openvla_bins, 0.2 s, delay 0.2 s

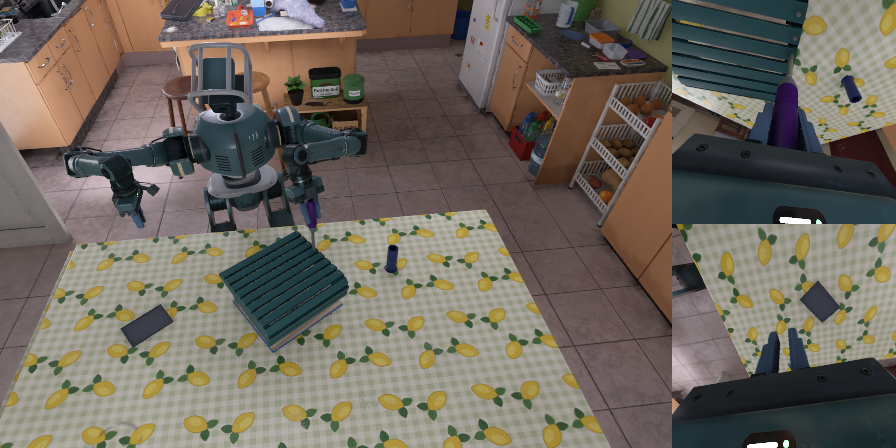R -608 -7 1362, 2 72 69, 15 68 -72, 14. L -74 -22 1391, 23 88 42, 81 -41 42, 31. Base. Camera 1283, -2 -72 -70

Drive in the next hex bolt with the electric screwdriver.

128 128 128 128 128 128 32 128 128 128 128 128 128 2 128 128 128
